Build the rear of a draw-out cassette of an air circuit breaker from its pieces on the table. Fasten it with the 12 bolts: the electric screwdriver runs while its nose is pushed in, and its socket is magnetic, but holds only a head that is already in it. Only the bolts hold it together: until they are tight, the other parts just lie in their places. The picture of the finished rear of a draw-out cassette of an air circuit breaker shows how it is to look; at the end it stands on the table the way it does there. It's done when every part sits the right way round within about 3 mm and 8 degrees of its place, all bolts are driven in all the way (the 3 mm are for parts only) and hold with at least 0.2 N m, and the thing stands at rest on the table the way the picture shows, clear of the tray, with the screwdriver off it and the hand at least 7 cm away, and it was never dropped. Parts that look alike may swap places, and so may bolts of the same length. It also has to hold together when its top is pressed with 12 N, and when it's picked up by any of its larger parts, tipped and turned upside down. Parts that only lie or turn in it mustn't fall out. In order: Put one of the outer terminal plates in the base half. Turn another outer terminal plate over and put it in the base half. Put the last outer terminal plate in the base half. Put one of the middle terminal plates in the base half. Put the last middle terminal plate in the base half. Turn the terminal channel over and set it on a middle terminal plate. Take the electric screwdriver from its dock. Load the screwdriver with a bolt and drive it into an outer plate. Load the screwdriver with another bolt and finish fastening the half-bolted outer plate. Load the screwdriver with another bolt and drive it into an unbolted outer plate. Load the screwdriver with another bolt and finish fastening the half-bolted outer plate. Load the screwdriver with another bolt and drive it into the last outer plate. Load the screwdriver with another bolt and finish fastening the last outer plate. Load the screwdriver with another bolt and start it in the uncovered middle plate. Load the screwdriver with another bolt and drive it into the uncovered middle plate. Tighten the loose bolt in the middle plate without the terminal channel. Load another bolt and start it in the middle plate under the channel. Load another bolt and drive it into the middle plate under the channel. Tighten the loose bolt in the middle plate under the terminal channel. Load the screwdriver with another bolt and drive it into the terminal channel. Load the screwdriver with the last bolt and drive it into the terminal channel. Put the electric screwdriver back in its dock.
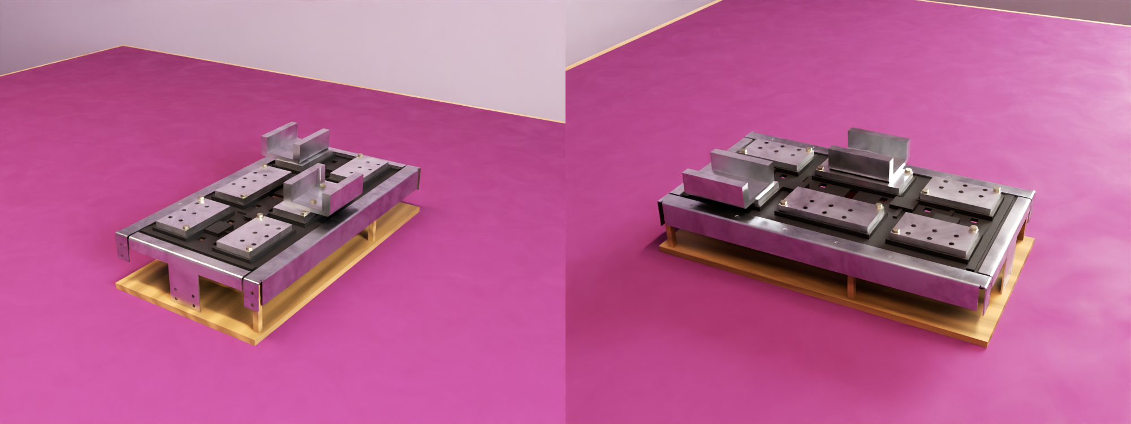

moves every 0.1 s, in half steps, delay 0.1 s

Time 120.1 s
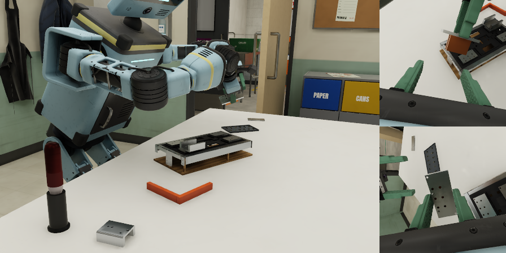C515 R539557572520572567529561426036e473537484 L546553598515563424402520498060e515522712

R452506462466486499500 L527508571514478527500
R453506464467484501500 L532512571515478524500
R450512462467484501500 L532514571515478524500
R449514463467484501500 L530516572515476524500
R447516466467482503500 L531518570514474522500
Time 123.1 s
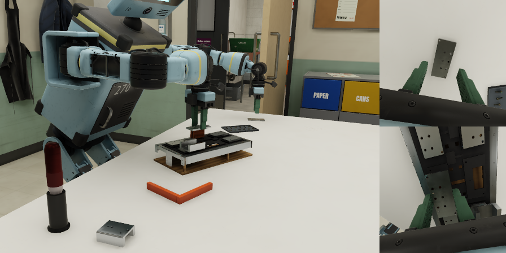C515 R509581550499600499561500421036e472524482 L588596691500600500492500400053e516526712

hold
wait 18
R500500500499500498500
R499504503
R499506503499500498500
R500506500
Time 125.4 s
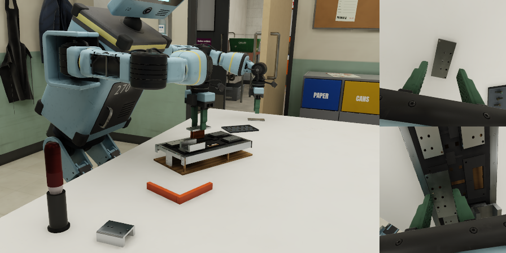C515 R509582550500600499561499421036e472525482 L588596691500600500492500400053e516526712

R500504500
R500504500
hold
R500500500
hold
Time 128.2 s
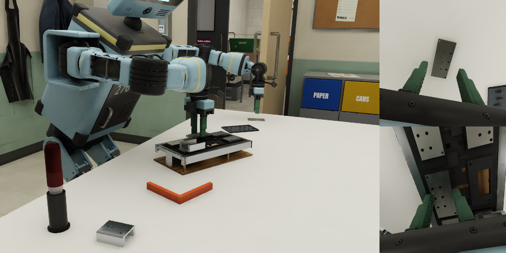C515 R509588550501600499561499421036e472528482 L588596691500600500492500400053e516526712

R500510500
R500508500
R500506500
R500504500
hold
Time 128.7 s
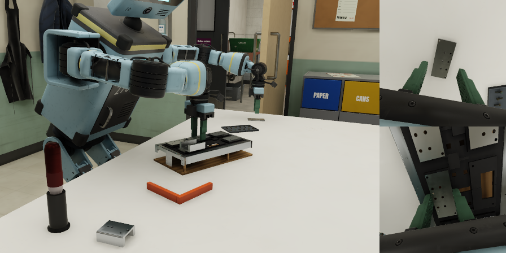C515 R509591550501600499561499421036e472530483 L588596691500600500492500400053e516526712

hold
hold
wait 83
R500504500500500500514
R500504500500500500510
hold
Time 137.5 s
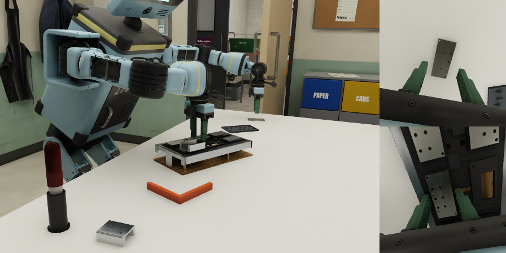C515 R509592550501600499561499421050e472530482 L588596691500600500492500400053e516526712

hold
R500496500 L500504500
R500492500 L503510501
R499484503 L503520501
R498474501 L500530500
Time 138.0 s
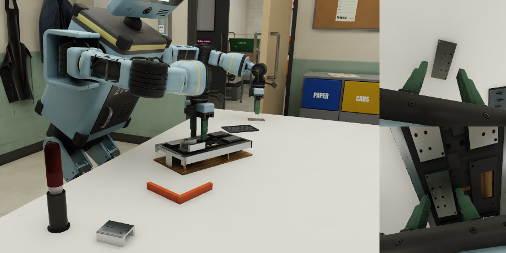C515 R509591550501600499561499421046e472530482 L589597691500600500492500400053e516526711

R498466501 L497536499501500502500
R500464500 L500534500
R502470499 L501528502
R501480497 L501518502
R499488498 L500510500
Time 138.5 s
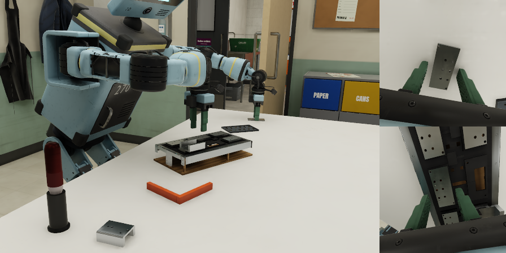C515 R509582550501600499561499421046e472526482 L589606691499600501492501400053e518528710

hold
hold
L500500500500500500460
L501500502500500500460
L501500502500500500460
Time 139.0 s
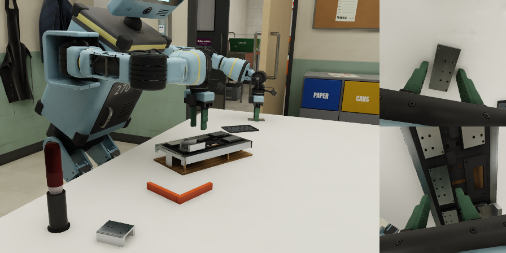C515 R509581550501600499561499421046e472525482 L589607691499600501492501400043e518529709

L500500500500500500464
hold
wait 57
R500500500500500500523
R497494492501502502500 L500496500
R494486483501504502500 L500488500
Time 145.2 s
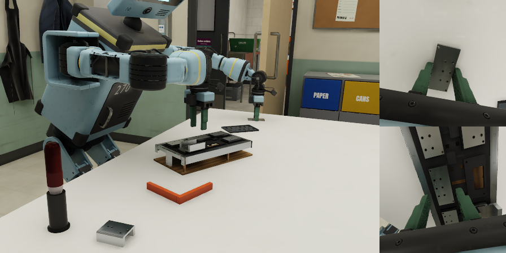C515 R509581550501600499561499421054e472525482 L589607691499600501492501400036e518529709

R489476464501508504500e476480475 L499474496
R483470447502512506500 L497460491500498500500
R477468430503516508500 L489450476500496500500
R472472416503518509500 L482446462500492500500
R470474409501518510500 L472446440500490500500
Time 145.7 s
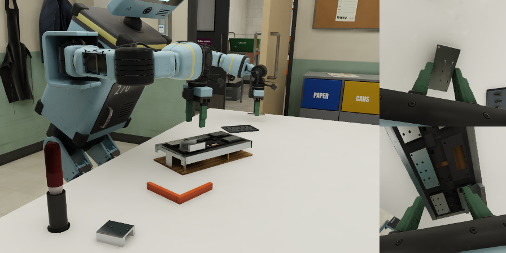C515 R505574536496600501552503415069e464521474 L587597687500600500494500400036e516526711

R469478407501520510500 L467452425500488500500
R471482406501520510500 L460460417500488500500
R475486405501518510500 L455466410500488500500
R472486404500518511500e434490470 L452470407500488500500e512488487
R470488404500520511500 L454474406499486503500
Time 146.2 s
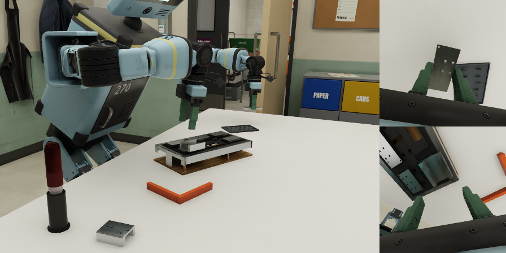C515 R498569510487599505536509407069e446520461 L577586666501600501505501400036e516524712

R468492405499520509500 L455478404499486503500
R467496408500518511500 L454484406500488500500
R469494407500518511500 L456482405500488500500e530490464
R466494406500518511500 L457482405498486501500
R466496404497518510500 L459484402500486500500
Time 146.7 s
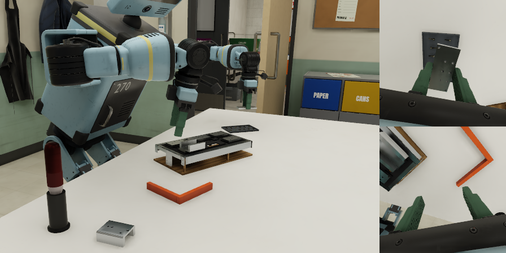C515 R489567484479597508517512402069e430519455 L566580640500600501518501402036e522522705

R468500403497518510500 L457488403500488500500
R468502403498518511500 L457488405500488500500e537490438
R465502402498518511500e475498496 L456490407500486500500
R463504403498518511500 L456488405500486500500
R466506404497518510500 L452486402498488501500
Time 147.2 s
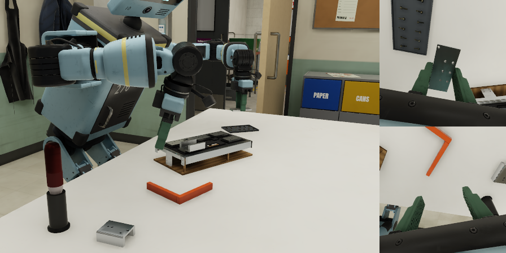C515 R480567458471595511499511401069e420520453 L555577613501600501530501405036e533520689

R467514408495518510500 L452490400498488501500
R468516410496518512500 L452490402500486500500e523488411
R468520411496516512500 L453492404500486500500
R468526411496516512500 L455494404500488500500
R466534417493518511500 L452494402500488500500
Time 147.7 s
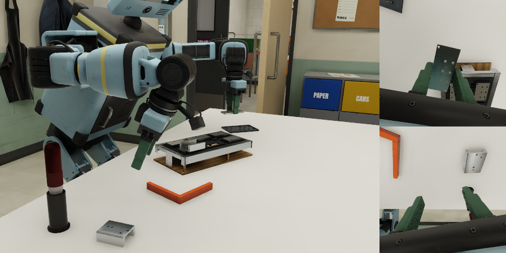C515 R472571433463592514481507402069e420521453 L542575586500600501542501409036e540518665

R467542425493516511500 L452494400498486501500
R470552439495514510500 L452496400498486501500e494494400
R477558453494512508500e532518506 L452500402500488500500
R484556472496508506500 L454504406499488498500
R489544487497504503500 L457508409497486499500
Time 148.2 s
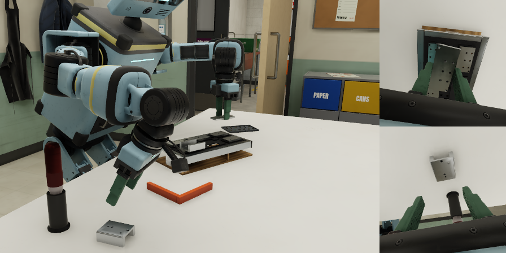C515 R464584415457589516467501406069e427525454 L530574559500600501552501415036e540517638

R490534497499502503500 L461520414500488500500
R494518500 L464526422500490500500
R498508501 L471536438500490500500
R500502500 L481544458497492499500
L489544476
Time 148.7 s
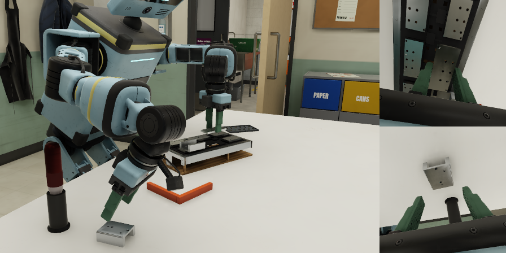C515 R462590415456588516466500406069e428528455 L521582538500600502561501421036e533521615

L497536491
L499526496500500500500
L500518500
hold
hold
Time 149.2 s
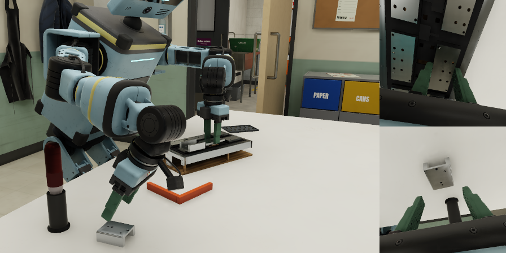C515 R462590415456588516466500406069e428528455 L520590536501600501562500422036e531526611

hold
hold
hold
L500500500
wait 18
L499502498499500503500
L499506498
L500506500
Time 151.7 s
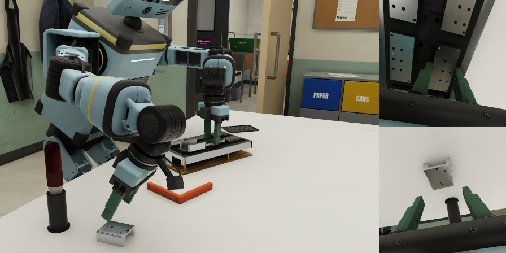C515 R462590415456588516466500406069e428528455 L520590536500600500562500422036e531526612

L498506501
L498504501
L500502500
hold
L500500500
hold
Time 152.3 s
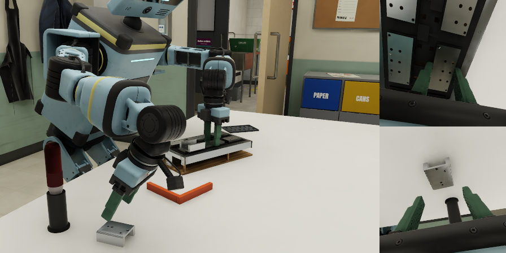C515 R462590415456588516466500406069e428528455 L520591536499600500562500422036e531527612

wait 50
L500500500500500500514
L500500500500500500510
hold
hold
hold
hold
hold
hold
R500504500 L500498500
R500510500 L500492500
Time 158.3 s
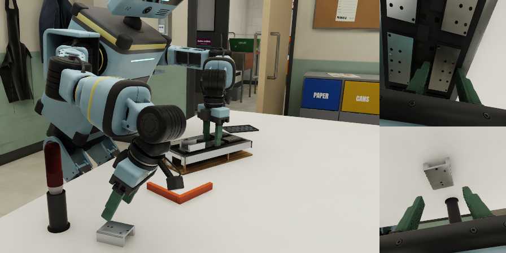C515 R462590415456588516466500406069e428528455 L520591536499600500562500422046e531527612

R499520503 L500484500
R499530503 L500474500
R497540503 L500468500
R495544504498498501500 L499466498
R492542503 L500470500
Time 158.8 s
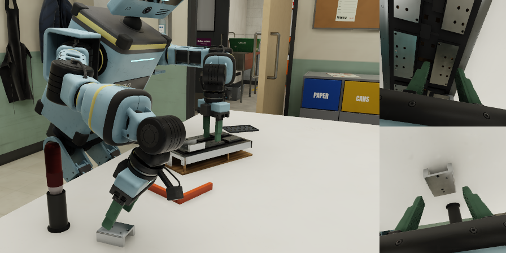C515 R462596415456588516466500406069e429531455 L520586536500600500562500422046e532524612

R494534502 L500478500
R496526501 L500488500
R496518501 L500496500
R498510501
R500504500
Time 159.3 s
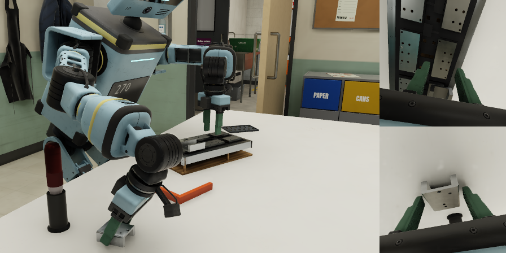C515 R460605416455588515467499406069e429534456 L520581536499600500562500422046e532522612

hold
R500500500500500500460 L500500500
R500500500500500500460
R500500500500500500460
R500500500500500500460
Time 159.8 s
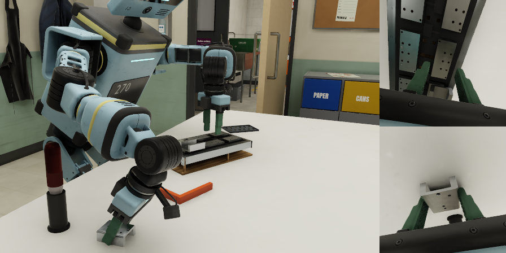C515 R460605416455588515467499406052e429535456 L520581536499600500562500422046e532522612

R500500500500500500490
R500500500500500500490
R500500500500500500490
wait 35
R500498500 L500498500500502500533
R500492500 L502496499497504503500
R500482500 L503492497494506506500
R501468502501500497500 L505488496490508512500
R503458508505500496500 L509482495487512517500
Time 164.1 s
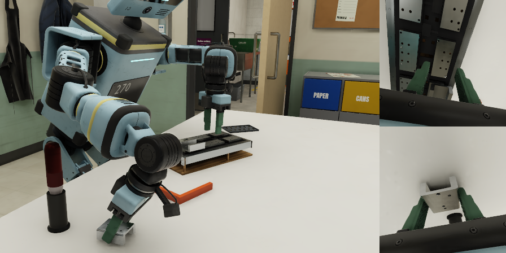C515 R460604416455588515467499406052e428534455 L520580536497600498560500420046e532522613

R509448518512500492500 L510480492483516519500
R515442529517498488500 L510476492480518522500
R520440539522496484500 L510474492478518523500
R529442551526496478500 L510474492478518521500
R534444560527496475500 L509476490475518520500
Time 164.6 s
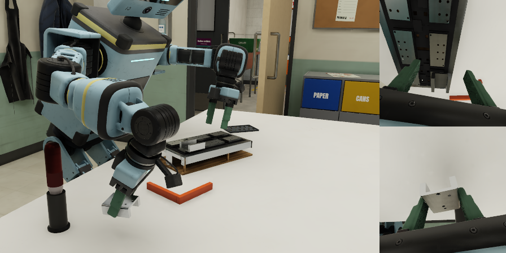C515 R463590422463590525469513406052e422528453 L523574534478596484548496412079e535526620

R536448566527496475500 L509474488475516520500
R538454569527496473500 L509474488475516520500
R538458571527496473500 L509472488475516520500
R536458572526496472500 L507474491475516520500
R539460573525498470500e474492499 L507474491473516518500
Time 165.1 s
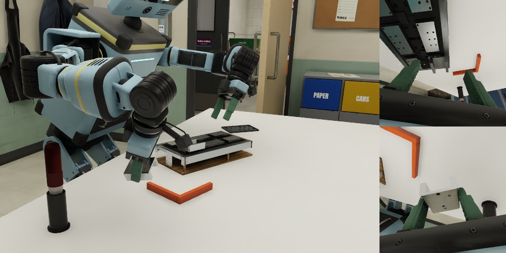C515 R473576440483587546480542412052e415526452 L525567531458585467535482408079e536531624

R541462573523498470500 L509474490472514516500
R543462574523498469500 L509472488472512516500
R541462574523498469500 L509472488472512516500
R541462574521498469500 L506470487469512515500
R541464574520500467500 L506468487469512515500
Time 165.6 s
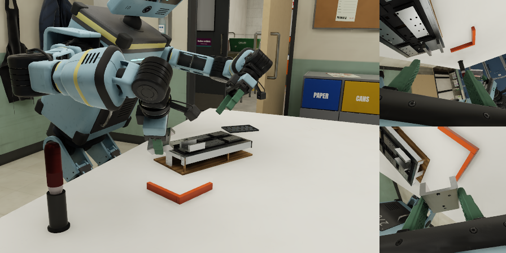C515 R483565460504577564497564423052e409525452 L528560528441566454527463411079e536537625

R543464574520500465500 L506470487469510515500
R543466574520502465500 L506468487469510515500
R545466573518502466500 L505470485469508515500
R545466573516502467500 L503470484469508513500
R545468573515504465500 L498474484469506513500
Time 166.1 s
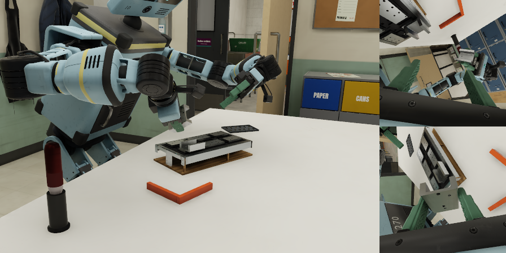C515 R494556480525560576519574435052e404526452 L529551525428542444525441423079e533542622

R545470573514504463500e494502500 L489480481472504512500
R545472571514506463500 L483488481476504511500
R546472570515506465500 L480492480484504508500
R546476570513506466500 L481496481489502504500
R546482570511508466500 L485502486
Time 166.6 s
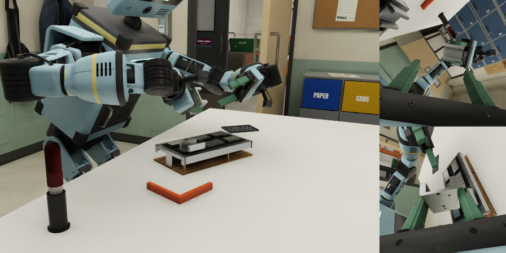C515 R506547500544538581541572444052e404528452 L526546519422521441528427437079e530547617

R544488565509508471500 L488502491
R538494552506506476500
R529500540505504483500
R518502527504504492500e515506501 L500502500
R509502514
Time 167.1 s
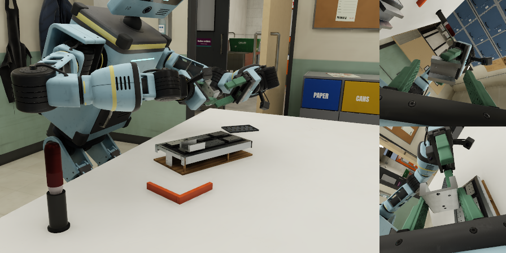C515 R516544516555520581554565447052e410534453 L524547517422519440528426439079e529548616

L500500500
R501502502
hold
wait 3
R500498500499500498500
hold
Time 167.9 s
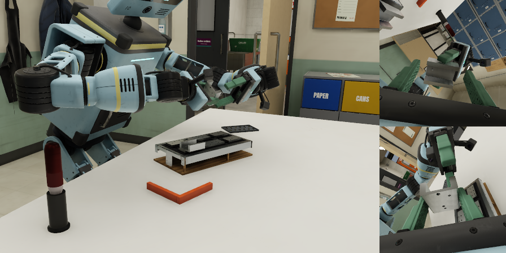C515 R517545518556519580554565447052e411534453 L524547517422519440528426439079e529548616

R500500500
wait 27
L497500499
L494500496
L488502491
L483504487
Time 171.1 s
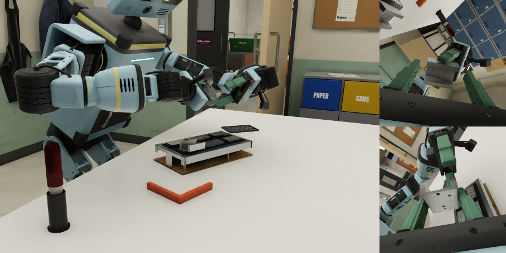C515 R517545518556519580555564446052e411534453 L523547517422519440528426439079e529548616

L478504485
L478504485
L481504488498502501500
L488502490
L494500494
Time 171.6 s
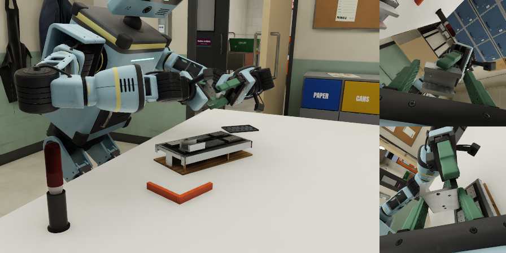C515 R517545518556519580555564446052e411534453 L518548513422519441528426439079e527549614

hold
hold
L500500500500500500460
L500500500500500500460
L500500500500500500460
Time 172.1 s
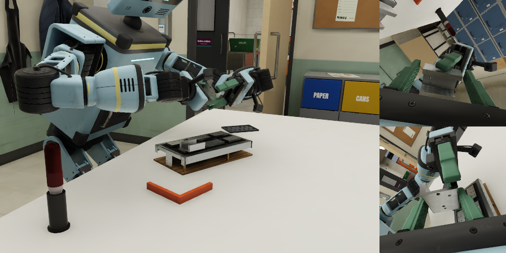C515 R517545518556519580555564446052e411534453 L517548512422519441528426439071e527549613

L500500500500500500460
L500500500500500500490
L500500500500500500490
L500500500500500500490
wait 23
R500500500500500500514
hold
hold
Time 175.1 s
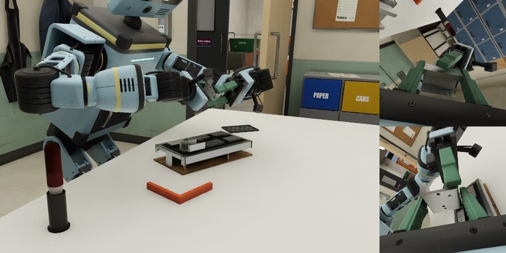C515 R517545518556519580555564446066e411534453 L517548512422519441528426439062e527549613

hold
R499500498
R495500493
R489498487 L503498503
R484494478 L508498506501500497500
R478492469 L513500512502500493500
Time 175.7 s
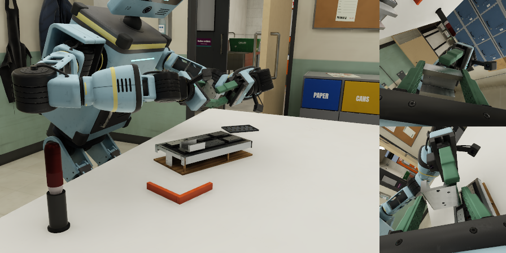C515 R515544516556519580555564446066e410534453 L518548513422519441528426439062e527549613

R472492463 L517502519502502487500
R469494454 L518506526503502480500
R467496444 L514508533505504473500
R470498439 L509514537508504468500
R473500442 L503518537506506464500
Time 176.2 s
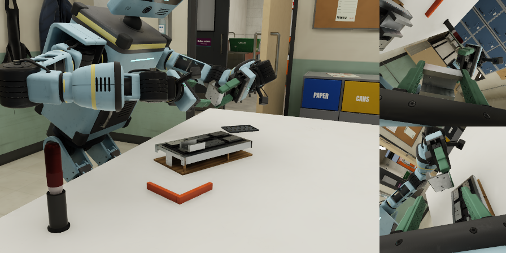C515 R508543503557519580555564446066e401531453 L522549519425535443513424436062e530546618

R480500450 L496522536506508464500
R485500465 L491524535508510463500
R491500480 L489524536509510465500
L487524536509510465500
L485524535509510465500
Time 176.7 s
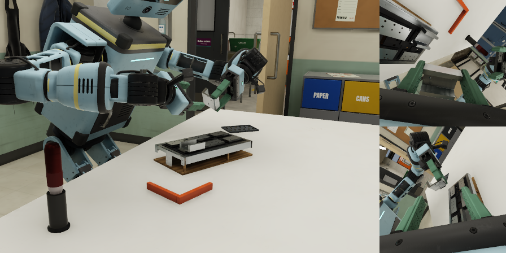C515 R503542493556519580555564446066e395529453 L520556529438563453482430431062e535541627

L484524533509512465500
L485526531509512467500
L485526529512514468500
L487528528514514467500
L486530526514514467500
